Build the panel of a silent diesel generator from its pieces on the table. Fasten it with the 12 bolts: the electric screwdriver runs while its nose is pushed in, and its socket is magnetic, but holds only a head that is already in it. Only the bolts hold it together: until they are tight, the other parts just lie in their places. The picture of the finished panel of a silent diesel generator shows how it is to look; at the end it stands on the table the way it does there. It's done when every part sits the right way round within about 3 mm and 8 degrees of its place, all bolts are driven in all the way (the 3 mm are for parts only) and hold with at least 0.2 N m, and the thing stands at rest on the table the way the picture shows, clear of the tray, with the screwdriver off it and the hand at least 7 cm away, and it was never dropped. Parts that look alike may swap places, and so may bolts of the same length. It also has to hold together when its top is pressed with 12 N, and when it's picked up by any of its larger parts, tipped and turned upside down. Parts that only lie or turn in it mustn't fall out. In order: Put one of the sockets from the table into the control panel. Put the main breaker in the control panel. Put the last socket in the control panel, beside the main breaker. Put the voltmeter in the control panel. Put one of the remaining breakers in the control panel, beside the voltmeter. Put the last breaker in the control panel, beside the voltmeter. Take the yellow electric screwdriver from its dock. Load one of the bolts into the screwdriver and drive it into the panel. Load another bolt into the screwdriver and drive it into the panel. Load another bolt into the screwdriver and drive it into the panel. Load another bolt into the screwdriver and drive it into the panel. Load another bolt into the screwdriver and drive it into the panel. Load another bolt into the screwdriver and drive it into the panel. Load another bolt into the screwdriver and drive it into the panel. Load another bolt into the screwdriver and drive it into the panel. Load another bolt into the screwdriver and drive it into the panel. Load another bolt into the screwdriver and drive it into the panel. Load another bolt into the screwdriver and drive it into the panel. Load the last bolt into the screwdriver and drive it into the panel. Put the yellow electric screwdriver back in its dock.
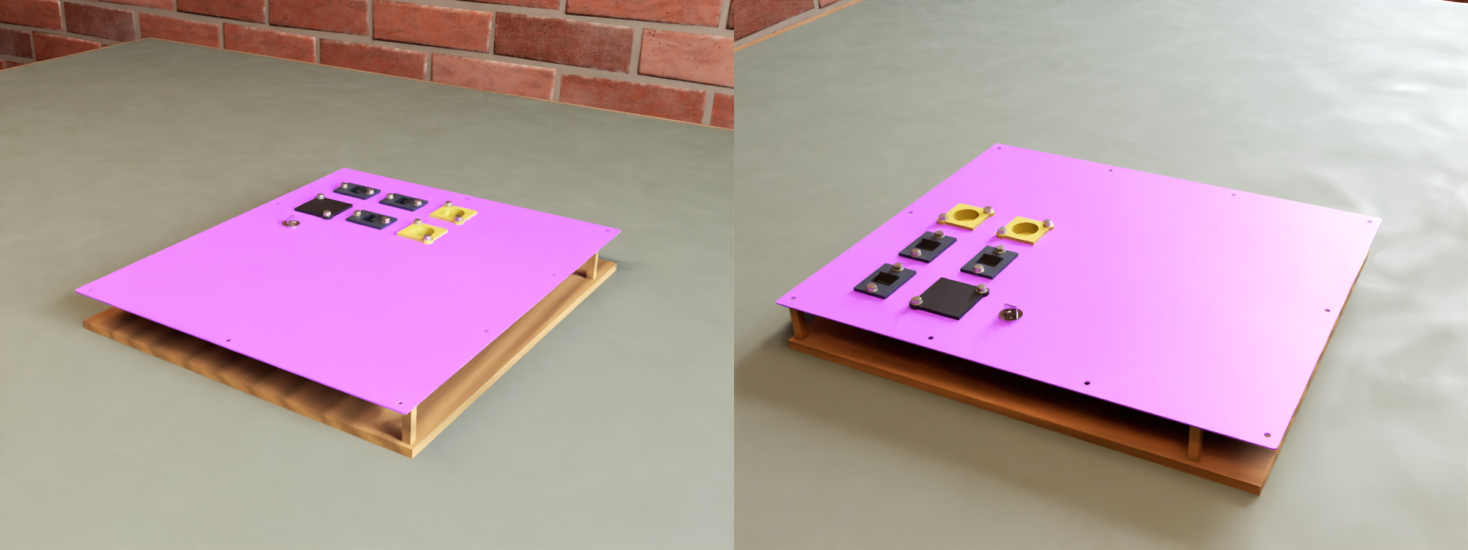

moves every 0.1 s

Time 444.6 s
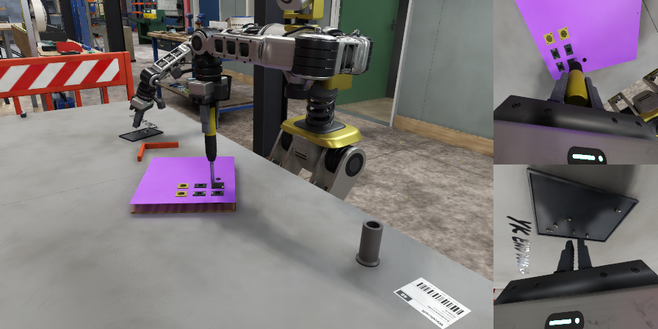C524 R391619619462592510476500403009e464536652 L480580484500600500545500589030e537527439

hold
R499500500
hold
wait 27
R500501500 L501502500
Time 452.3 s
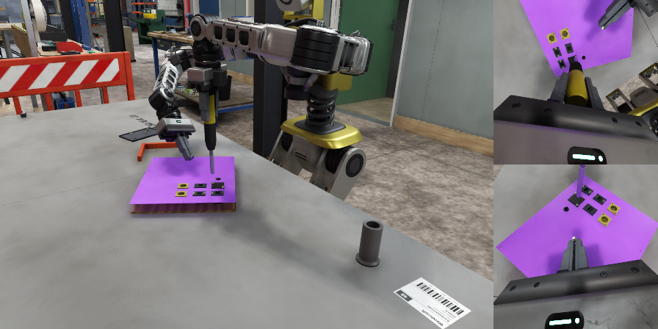C524 R464609505546565440437477426002e441551608 L480572484500600500546500589030e537524439

R523496465494501489500
R517496475496501492500
R510498485497500495500
R504499493
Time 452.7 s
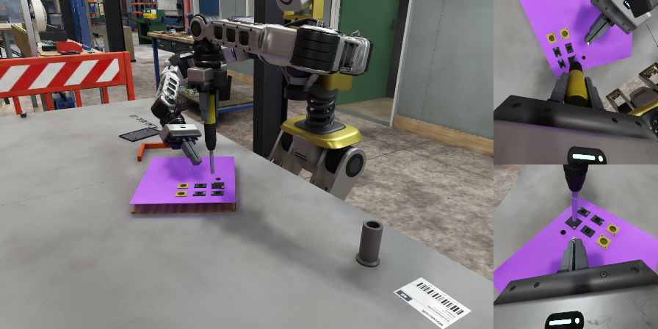C524 R470608495553557437435479427002e442557600 L480572484500600500546500589030e537524439

hold
hold
R500500501
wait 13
L500498501
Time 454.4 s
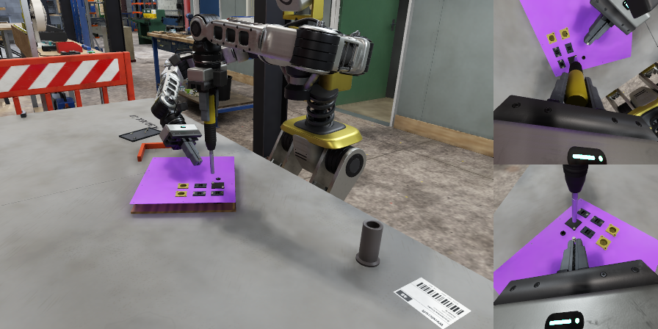C524 R470608495553557437435479427002e442557600 L480572484500600500546500589030e537524439

L498495504
L495490508
L490483514
L487480518
